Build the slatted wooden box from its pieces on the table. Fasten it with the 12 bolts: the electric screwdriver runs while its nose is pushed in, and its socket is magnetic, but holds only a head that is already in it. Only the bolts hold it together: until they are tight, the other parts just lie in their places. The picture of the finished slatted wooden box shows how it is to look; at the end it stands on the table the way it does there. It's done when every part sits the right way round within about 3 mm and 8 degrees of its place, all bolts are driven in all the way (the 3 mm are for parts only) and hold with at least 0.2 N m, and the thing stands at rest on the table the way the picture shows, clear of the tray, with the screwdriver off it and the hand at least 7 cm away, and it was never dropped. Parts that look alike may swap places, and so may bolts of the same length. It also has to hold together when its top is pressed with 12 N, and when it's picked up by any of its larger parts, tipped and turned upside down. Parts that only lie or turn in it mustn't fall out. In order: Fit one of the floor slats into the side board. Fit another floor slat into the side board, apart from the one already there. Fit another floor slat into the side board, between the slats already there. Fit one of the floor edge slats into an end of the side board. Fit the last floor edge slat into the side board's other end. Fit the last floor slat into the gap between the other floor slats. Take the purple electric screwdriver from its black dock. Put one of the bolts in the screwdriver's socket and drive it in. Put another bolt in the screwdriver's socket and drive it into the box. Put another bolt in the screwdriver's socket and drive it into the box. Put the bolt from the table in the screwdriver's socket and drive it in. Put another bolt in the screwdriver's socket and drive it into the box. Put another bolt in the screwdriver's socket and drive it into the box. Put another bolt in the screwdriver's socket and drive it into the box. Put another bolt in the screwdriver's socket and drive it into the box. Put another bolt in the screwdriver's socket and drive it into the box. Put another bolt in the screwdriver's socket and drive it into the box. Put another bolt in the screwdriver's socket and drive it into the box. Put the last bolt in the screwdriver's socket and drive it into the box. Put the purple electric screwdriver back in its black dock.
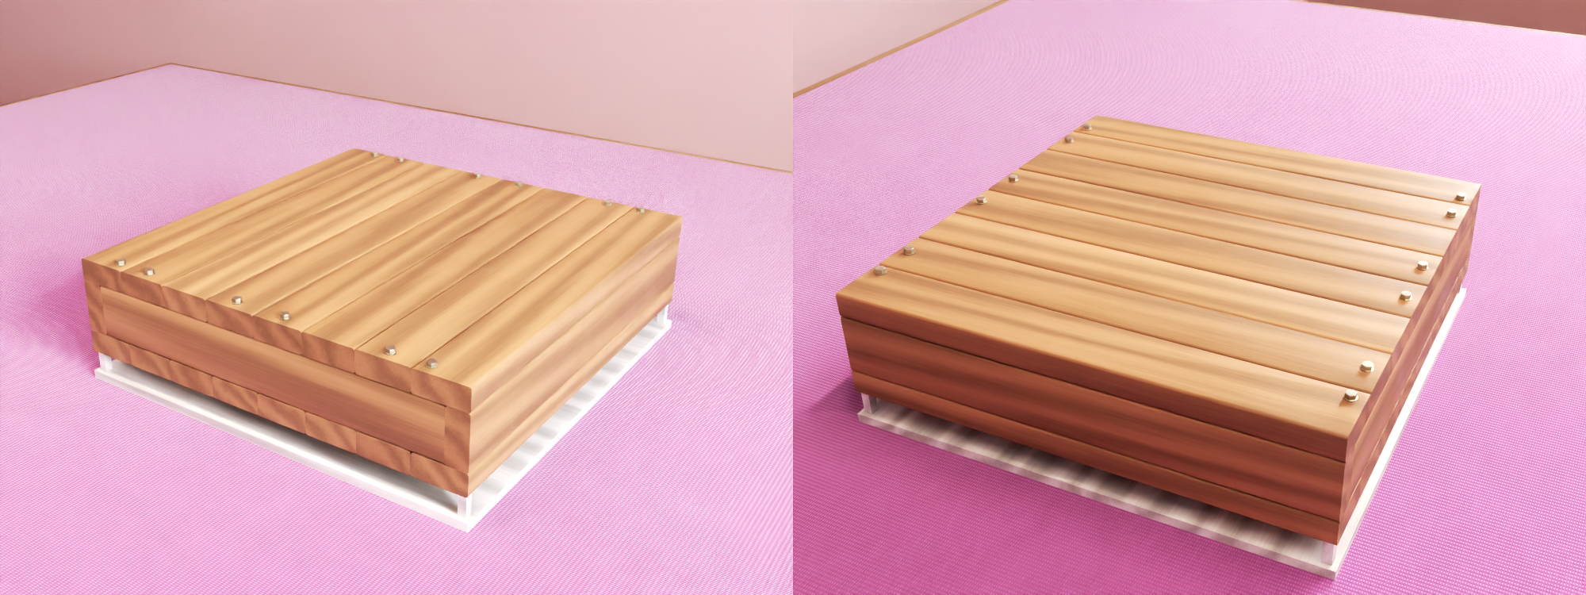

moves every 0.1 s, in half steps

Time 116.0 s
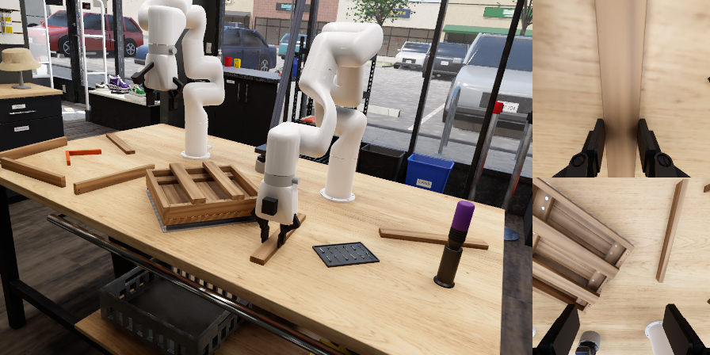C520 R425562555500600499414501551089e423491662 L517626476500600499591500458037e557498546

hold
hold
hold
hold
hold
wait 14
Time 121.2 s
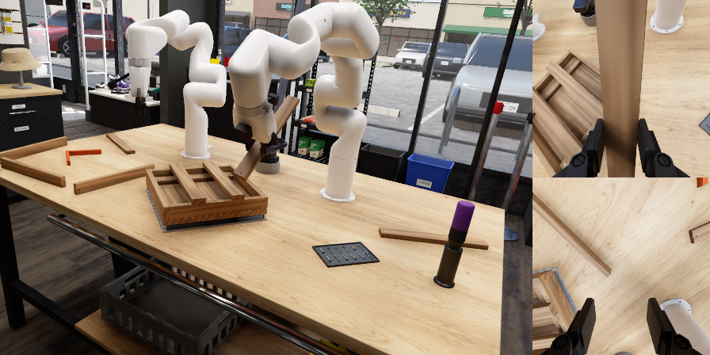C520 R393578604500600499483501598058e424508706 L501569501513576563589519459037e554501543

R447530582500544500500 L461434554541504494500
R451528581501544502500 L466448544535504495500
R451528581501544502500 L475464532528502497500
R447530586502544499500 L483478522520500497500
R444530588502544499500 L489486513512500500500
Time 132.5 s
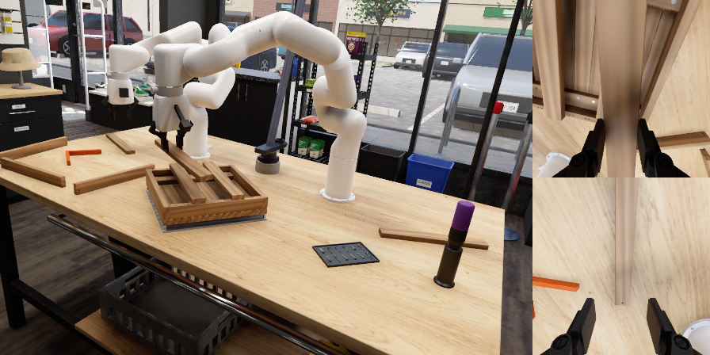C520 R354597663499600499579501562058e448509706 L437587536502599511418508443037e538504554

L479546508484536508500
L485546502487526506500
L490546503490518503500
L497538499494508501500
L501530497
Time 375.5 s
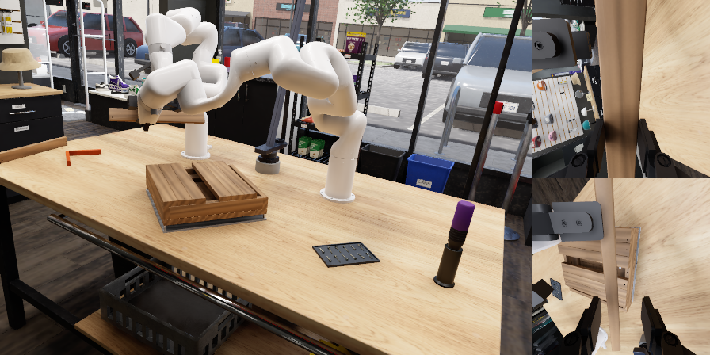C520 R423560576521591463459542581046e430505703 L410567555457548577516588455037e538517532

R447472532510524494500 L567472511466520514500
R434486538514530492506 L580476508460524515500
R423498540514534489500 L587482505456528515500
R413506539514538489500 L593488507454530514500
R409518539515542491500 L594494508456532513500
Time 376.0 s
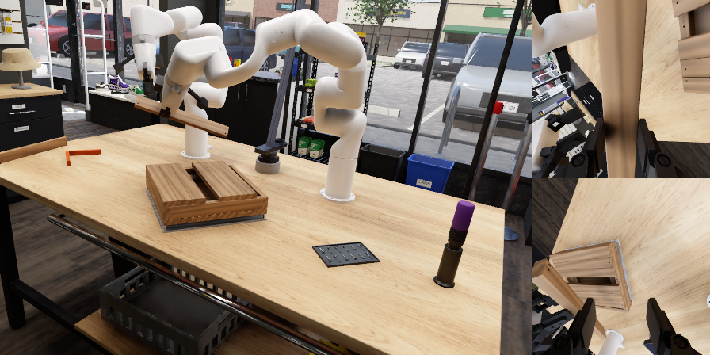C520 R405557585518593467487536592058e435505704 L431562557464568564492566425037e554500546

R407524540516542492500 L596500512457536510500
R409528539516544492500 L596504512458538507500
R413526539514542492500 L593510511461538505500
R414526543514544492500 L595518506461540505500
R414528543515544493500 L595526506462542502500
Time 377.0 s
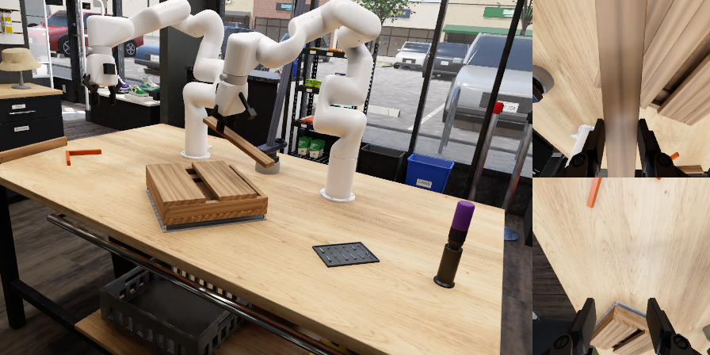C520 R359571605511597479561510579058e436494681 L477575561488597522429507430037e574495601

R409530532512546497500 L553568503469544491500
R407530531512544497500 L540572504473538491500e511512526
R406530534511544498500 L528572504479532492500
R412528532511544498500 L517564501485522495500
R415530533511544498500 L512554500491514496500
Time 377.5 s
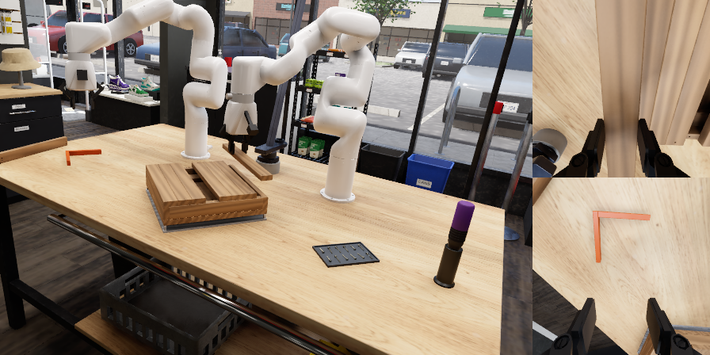C520 R335579614507599486587501548058e426491661 L487593561499600503411501455037e577497605

R412532532510544501500 L505542501495508499500
R409532535510546501500 L501528502
R408530533510546501500 L500518500
R408530533508544502500 L500510500
R407530536508546502500 L500504500
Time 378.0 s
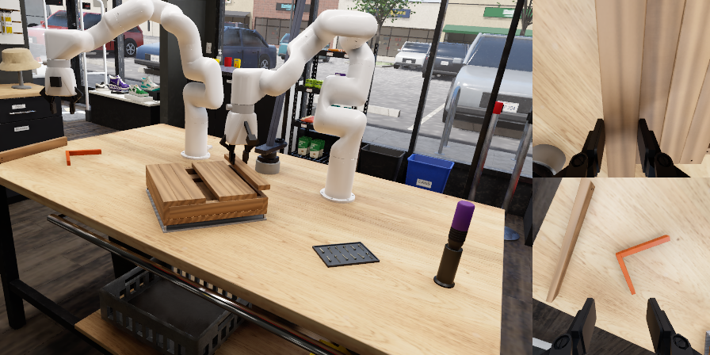C520 R311587622503600493600497509058e411497639 L488601561500600501409500458037e575496603

R410528533507544503500
R413526527507542503500
R420522530507538503500
R436520522507530503500 L499500498499500498500
R453518519505524504500
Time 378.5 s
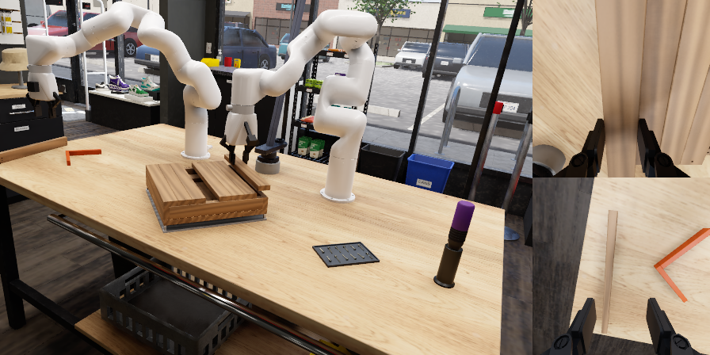C520 R291593629501600498597499477058e394509630 L488601561500600501409500458037e575496603

R468510513502516503500
R481504507501508502500
hold
hold
hold
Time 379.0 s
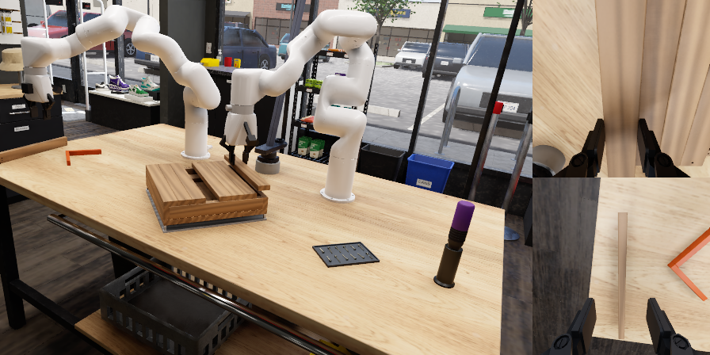C520 R285595632499600500594501467058e390513629 L487601561500600500409500458037e574496602

hold
R500500500
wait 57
L501500502
L501504502e499502505
L499510503
L498516501
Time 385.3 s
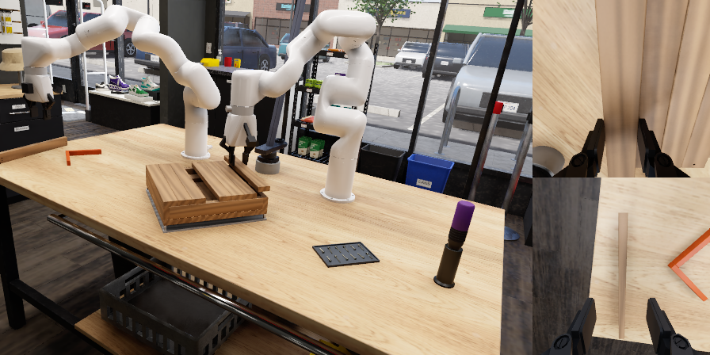C520 R285595632499600500594501467058e391512629 L487602562500600500409501458037e574496603

L498516501
L497512499
L496510500
L497506499
L496504498501500502500
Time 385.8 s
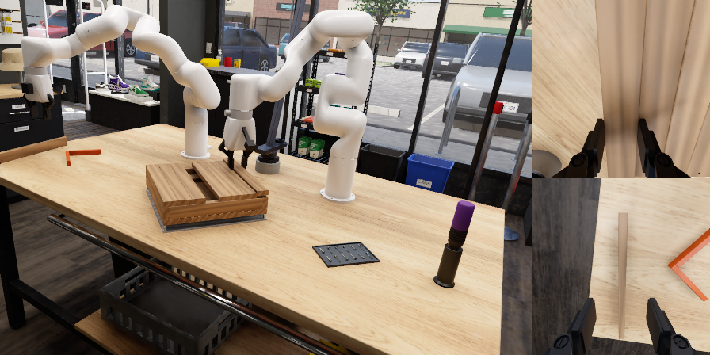C520 R285595632499600500594501467058e391512629 L487605562500600501409501458037e572495600

L496502498502500503500
L496502498502500503500
L499502498502500503500
L499502498504500502500
hold
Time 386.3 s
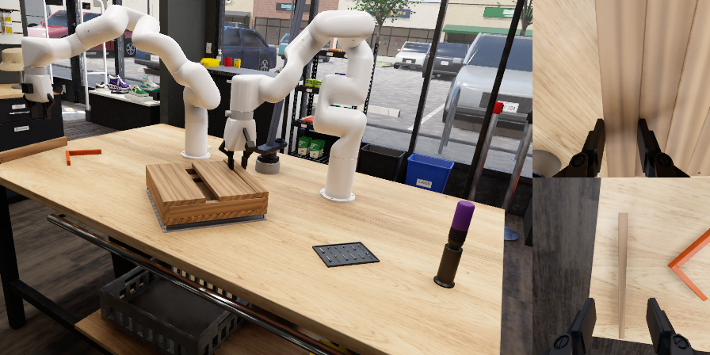C520 R285595632499600500594501467058e390512629 L487606562499600502409500458037e572495599

hold
hold
hold
hold
hold
hold
hold
hold
hold
hold
hold
hold
hold
hold
hold
hold
hold
hold
hold
hold
hold
hold
hold
hold
hold
hold
hold
hold
hold
hold
hold
hold
hold
hold
hold
hold
hold
hold
hold
hold
hold
hold
hold
hold
hold
hold
hold
L500502496
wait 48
L499502498501500502515
L499502498501500502507
hold
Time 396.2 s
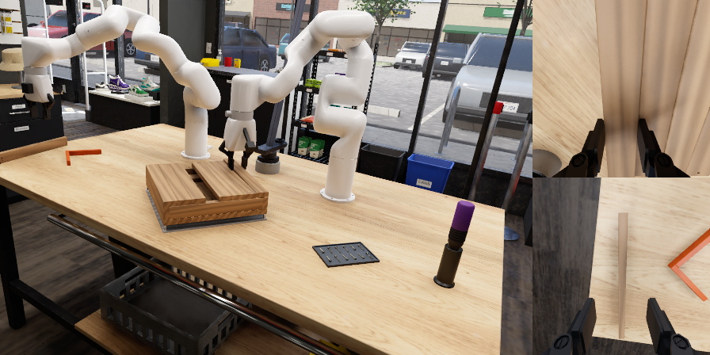C520 R285595632499600500594501467058e391512629 L487605561499600502409500458038e572494599

hold
hold
hold
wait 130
R500504500500502500503
R501514502
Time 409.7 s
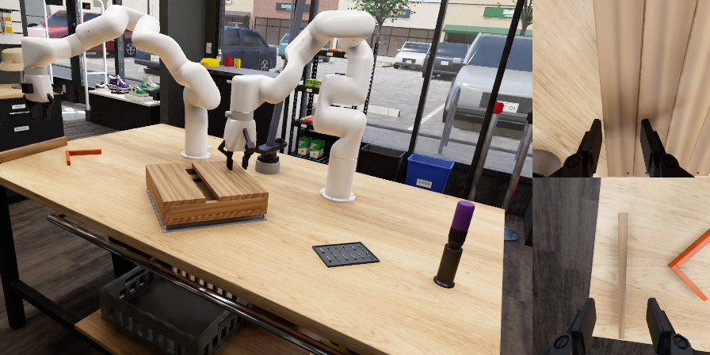C520 R285595632499600500594501467058e390512629 L487606561498600503409500458044e572494599

R504530502500500500491
R505552501
R505568501500500500484e491518485
R507584503
R504582502
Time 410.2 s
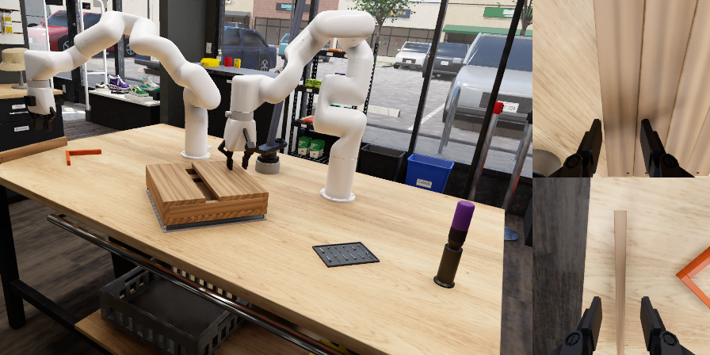C520 R286607632500600500594500466044e388516626 L487606561498600503409500458044e572494599

R501570502
R498554501
R498540501
R500528500
R499514498
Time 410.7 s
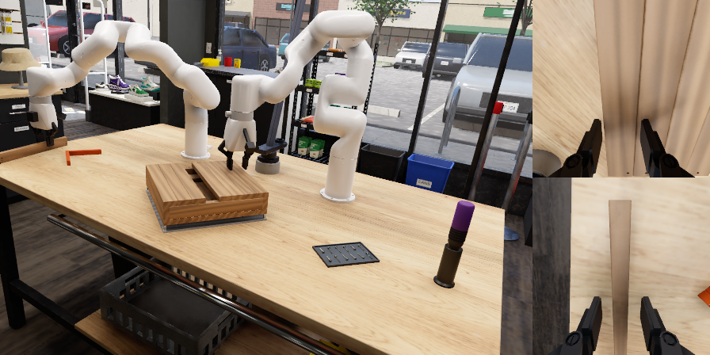C520 R286623632500600500594500466044e385521625 L487606561498600503409500458044e572494599

R500510500
hold
hold
R500500500500500500460
R500498500500500500460
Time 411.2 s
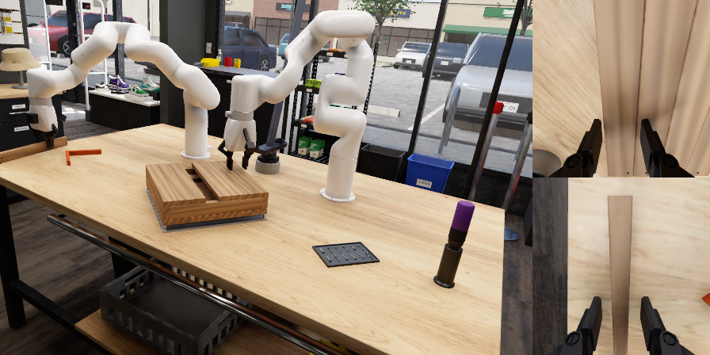C520 R286624633499600500594501466043e384521625 L487606561498600503409500458044e572494599

R500498500500500500460
R500498500500500500461
R500500500
hold
hold
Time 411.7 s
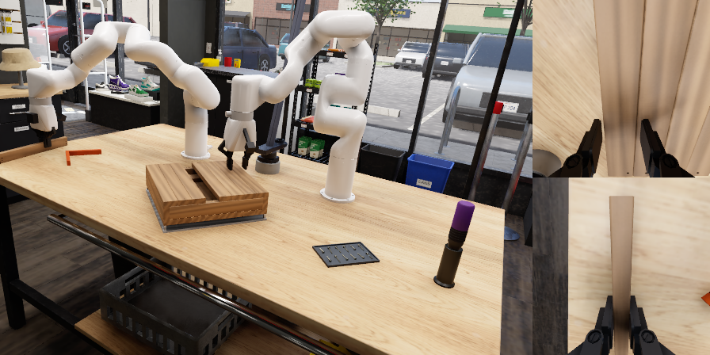C520 R286624633499600500594501466016e384521625 L487606561498600503409500458044e572494599

hold
hold
hold
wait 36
R500496500 L502494499
R502490499 L502486499
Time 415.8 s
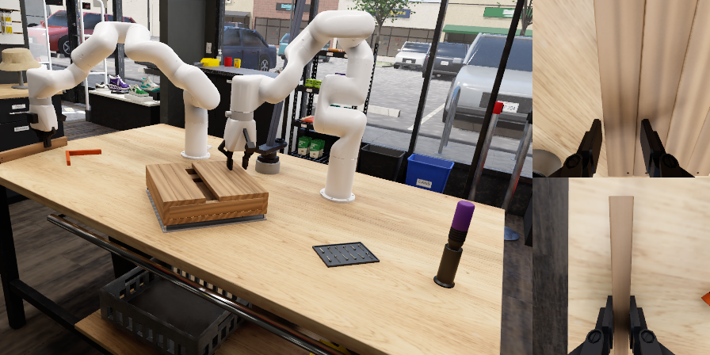C520 R286624633499600500594501466015e384521625 L487606561499600503409500458044e572494599

R503476501 L500474500501502502500
R501462502 L497464502501502502505
R504450500500504500500 L489450502500504504500e519510528
R512442493499508498500 L482440504500508507500
R525438483500516493500e527478495 L471432506499512510500
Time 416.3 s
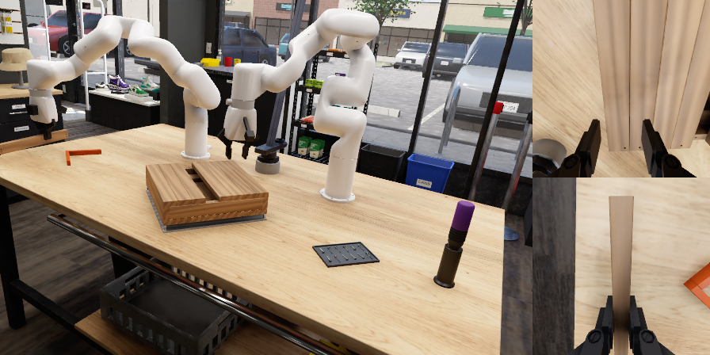C520 R288614632500600500593500464015e388516626 L485595561495600503408496461050e577496605

R534436479501522490500 L462430511498514513500
R547440466502530487500 L453432515498516515503
R560444468504538484500 L448434518497518518506
R572452461505544481500 L438440517495520519500
R578460455506544480500 L430446517495520519500e491494489
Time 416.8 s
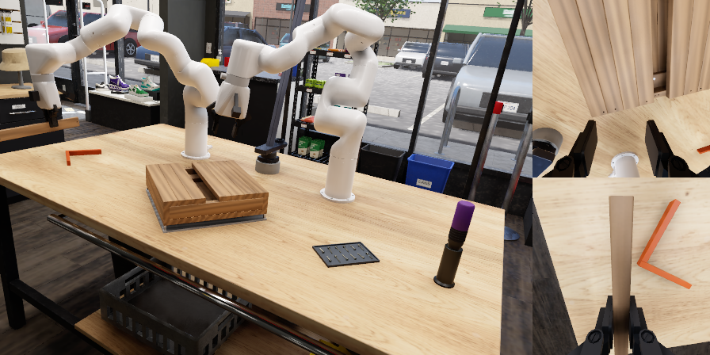C520 R301599624511599501578492438015e397509625 L472577565481598502405482476055e580497605

R584464449508546479500 L427446519494520520500
R588470449510546478500 L424442518494520520503
R589474450511546479500e540484492 L429448518493518519500
R589476450512546481500 L432452516493516519500
R590472448514546480500 L440462520493514516500
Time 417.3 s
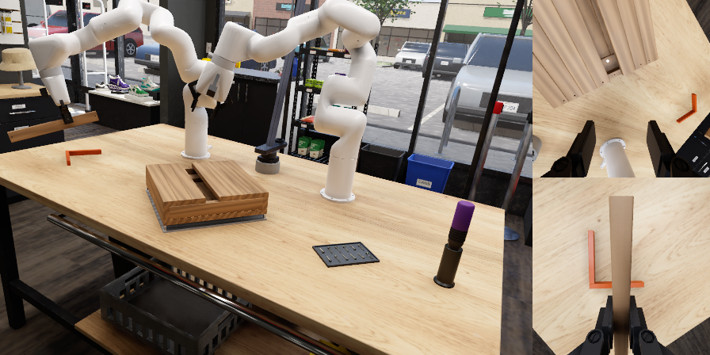C520 R324592611528596500544487411015e409504624 L453564570465594501407465494058e576494599

R585474451515544479500 L454472514494510513500
R592478447517544478500 L466482514496508509500
R592482444520542479500 L478488506498506508500
R595480445521542480500e532490499 L488494500
R597480444523542479500
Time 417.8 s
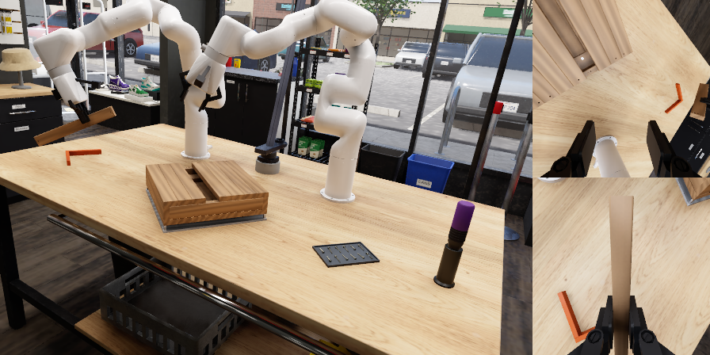C520 R347586598545589501504499400015e417500625 L445559572458591501409458501058e574493596

R593482448523542479500
R593486448524542478500
R591486449525540480500
R592486447528538481500
R592484444528538481500e526498496
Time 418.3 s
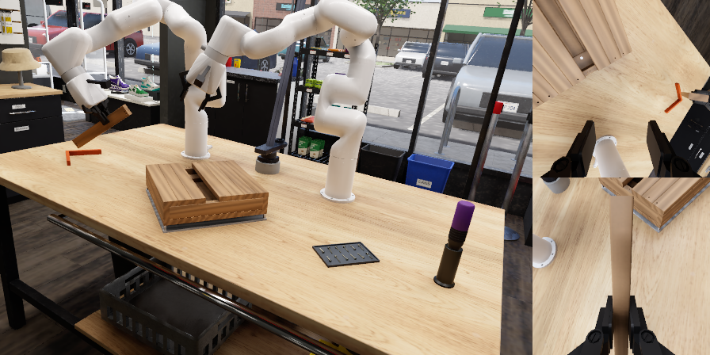C520 R371582585560580500469524408015e424498627 L445559572458591501409458501058e574493596

R594486443530536480500
R590486448530534480500
R588488449532532480500
R592486447532534480500
R593488446534532479500
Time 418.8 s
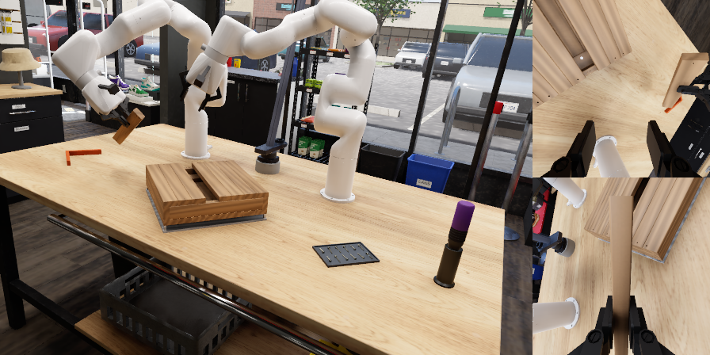C520 R395579571573568501451554432015e430498626 L445559572458591501409458501058e574493596

R591486445535532481500
R586488445537528480500e524510481
R589486446539528479500
R587486447537528480500
R584486449538526482500
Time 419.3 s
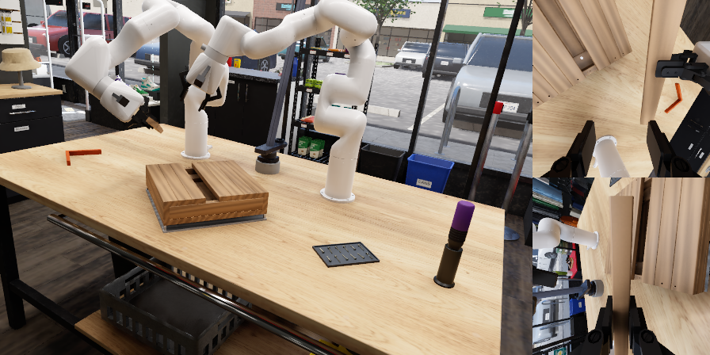C520 R416575558583555500449578464015e435499623 L445559572458591501409458501058e574493596

R580490454536522483500
R566490462530518484500e519510486
R552490471523514488500
R534494479518510491500
R522496486510506494500
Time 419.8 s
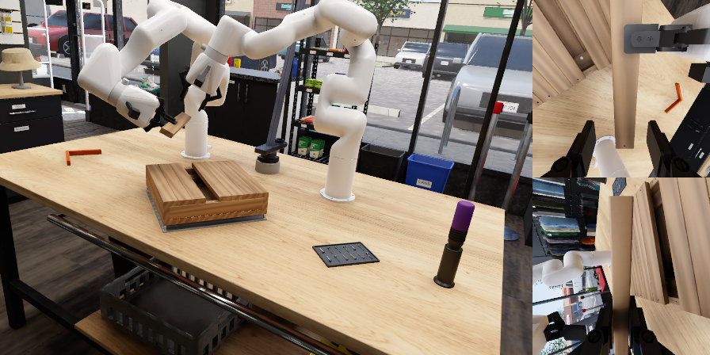C520 R434573548590543500457590497015e439501620 L445559572458591501409458501058e574493596

R511496491505504497500
hold
hold
hold
hold
hold
R500500500
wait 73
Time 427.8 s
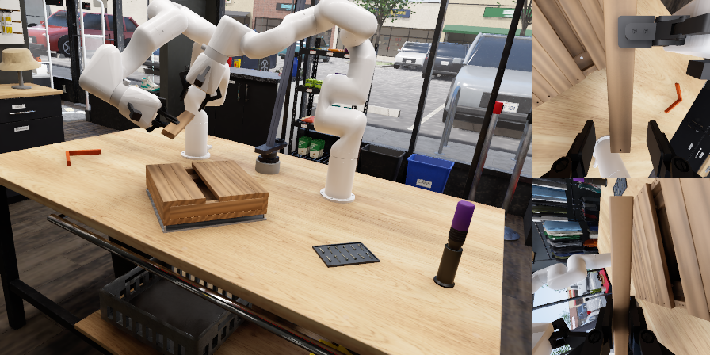C520 R436572547591542499458591500015e439501620 L445559572458591501409458501058e574493596

L500502500500500500503
L498506501500500500503
L497514502500500500494
L491522505e488500496
L487530506499500498495
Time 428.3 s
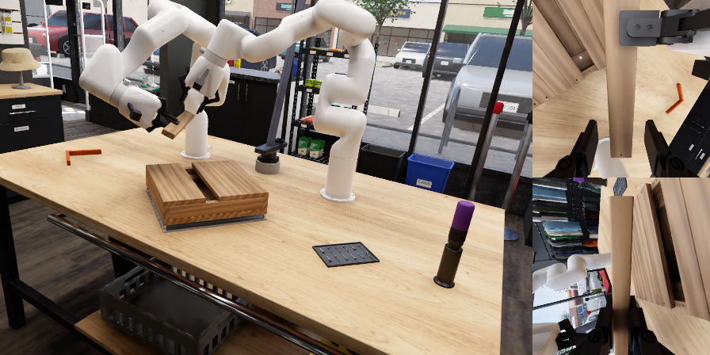C520 R436572547591542499458591500015e439501620 L444562573458591501409458501051e572493595

L484532505
L485532502
L488530503
L491522501
L493510500
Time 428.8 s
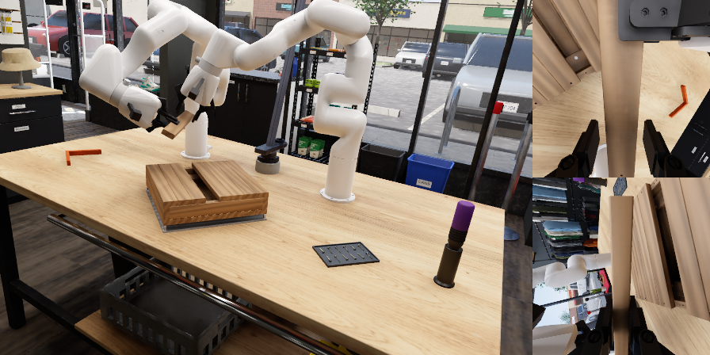C520 R436572547591542499458591500015e439501620 L441569573458591500409458501050e568492589

L496506500
hold
L498500501
hold
hold
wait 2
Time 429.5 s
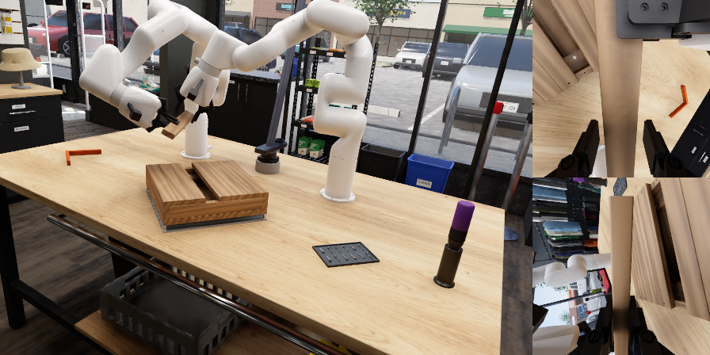C520 R436572547591542499458591500015e439501620 L440570574458591500409458501050e567492588

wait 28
L500500500500500500495
L502502499
hold
L502502499
hold
L502500499500500500460
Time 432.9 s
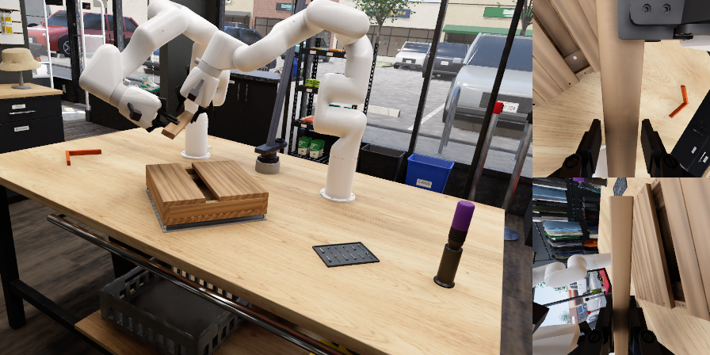C520 R436572547591542499458591500015e439501620 L441570573458591500409458501045e567492588

L500500500500500500460
L500500500500500500460
hold
hold
hold
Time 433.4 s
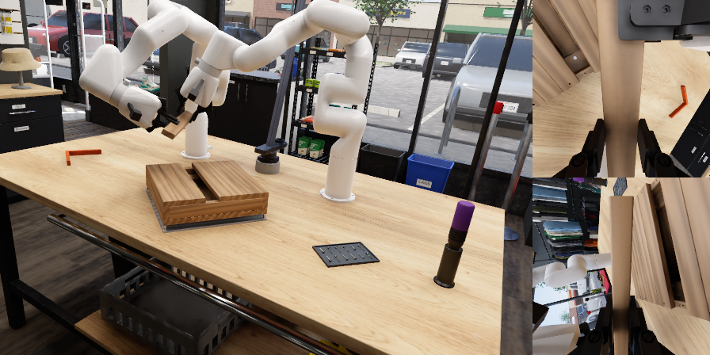C520 R436572547591542499458591500015e439501620 L441570573458591500409458501037e567492588

hold
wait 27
R500500500500500500524
hold
hold
hold
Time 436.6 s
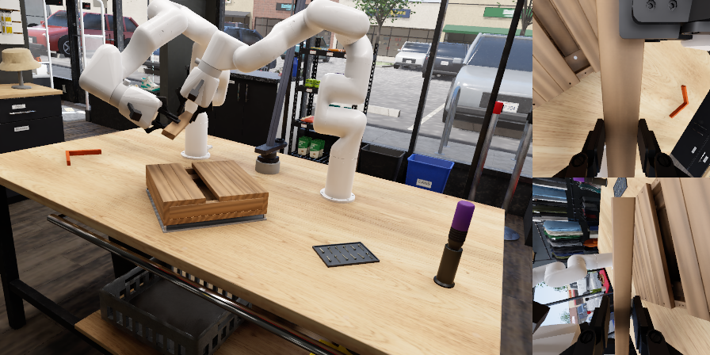C520 R436572547591542499458591500026e439501620 L441570573458591500409458501037e567492588

hold
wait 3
L500500500
hold
R498498501
R491494501
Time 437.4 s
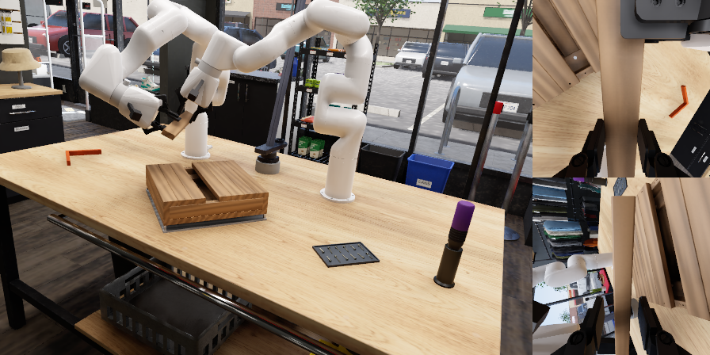C520 R436572547591542499458591500039e439501620 L441570573458591501409458501037e567492588

R479490501500500500505 L501500497
R468486501 L504504491502496496500
R459482502499498503507 L507510481504492491500
R447476504496498509500 L512518469506488482500
R441474508492496514506 L517514462506486480500e484496435
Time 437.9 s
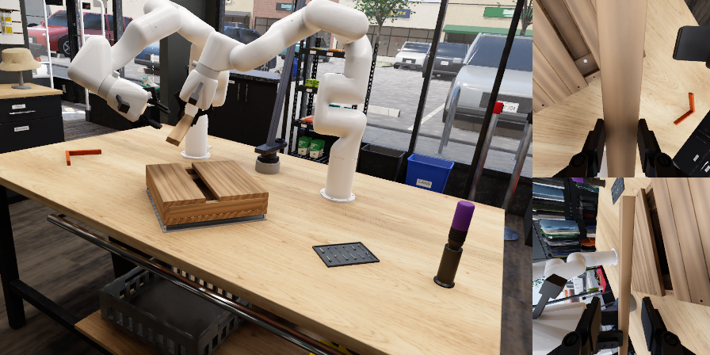C520 R425567547589546499454589498048e436502619 L443573569466594501406466494037e565492584

R445476510492494517500 L519518454507484477500e483498395
R455482511492492517500 L516526453508484474500e475506389
R457484514491492520505 L519536451507482470500
R442482524485490530500 L522540444507478465500
R431480533482484539500e503478540 L527548432507472461500
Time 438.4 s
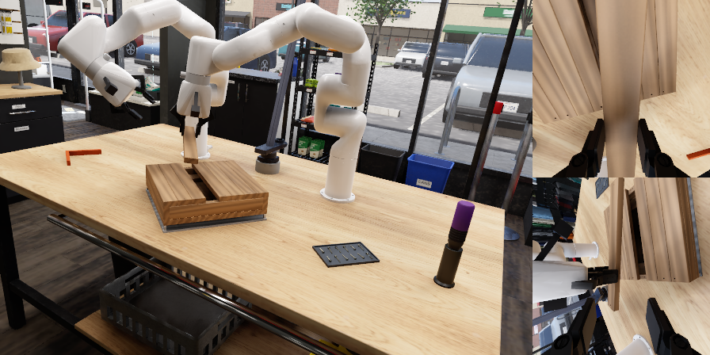C520 R411562552577564499437576485057e434499623 L448581555491600504403492475037e558494559

R423480540482480544500 L524556436507472461500
R423480542482478548500 L522560452504478465500
R418476550483476550500 L516558472501484474500
R417476555485474549500 L508552483499488482500
R416480558490474548500e405482652 L502542492501494490500
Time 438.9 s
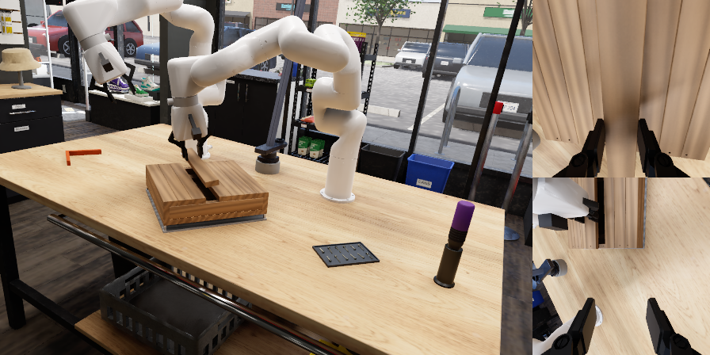C520 R392557563549587500419545462057e430492643 L452595546514599507410516460037e546504545

R417486555490474548500 L499532498
R427484549490472548500 L499520498
R436482546493472546500 L499512503
R442482540496478540500
R451486532498482532500
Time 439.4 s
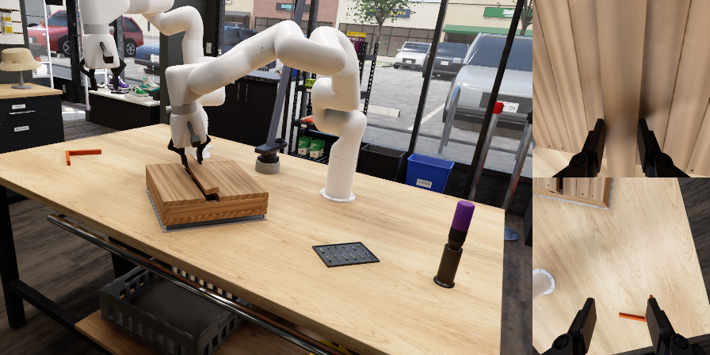C520 R372552577509600500420507441057e415494671 L452600545515598508410517459037e544506543

R466492521499488522500e493508530
R478496514499492514500
R490498506
L500500500
hold
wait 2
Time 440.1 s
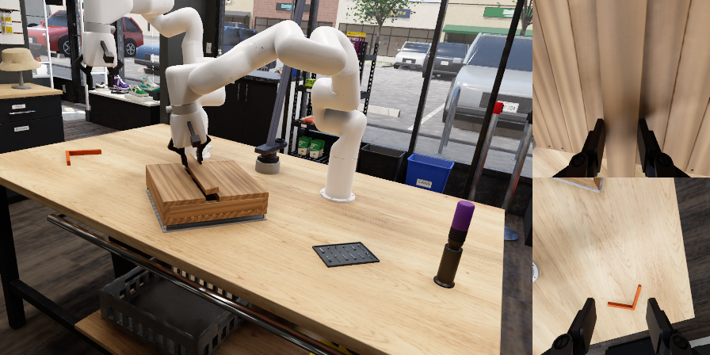C520 R368551579500600499423500437057e414495675 L452600545515599508410517459037e544506543

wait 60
L500502500
L502506499
L502510499
L502512499500498500500
L499510498
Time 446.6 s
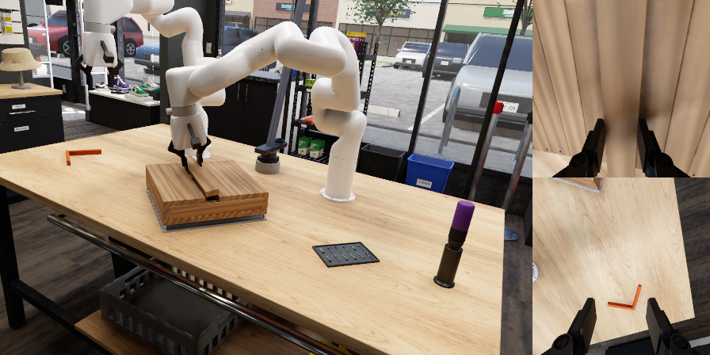C520 R368551579500600499423500437057e414495675 L452602545515599508411517459037e544506543

L497508499
L496504498
L496500498
L498500497498500504500
L499500498497500507500
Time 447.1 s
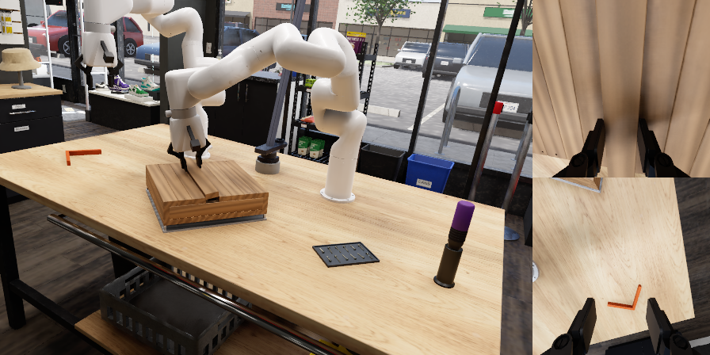C520 R368551579500600499423500437057e414495675 L451603545515598508411517458037e543506542

L500500500495500510500
L500500500493500511500
L500500500493500511500
L500500500493500511500
L500500500495500510500
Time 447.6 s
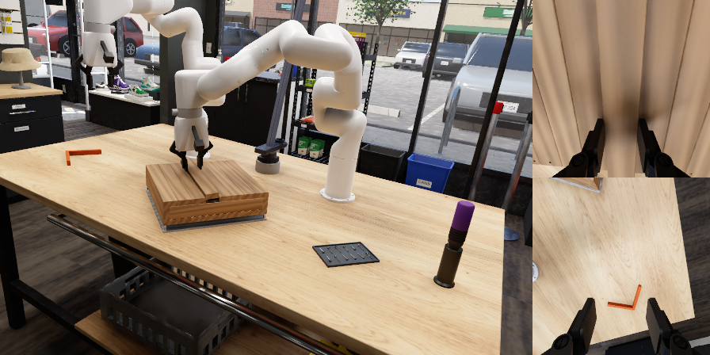C520 R368551579500600499423500437057e414495675 L452604545505600503410506458037e548503545

L500502500495500510500
L500502500495500508500
L502502499
L501504497
L501506497501500502500
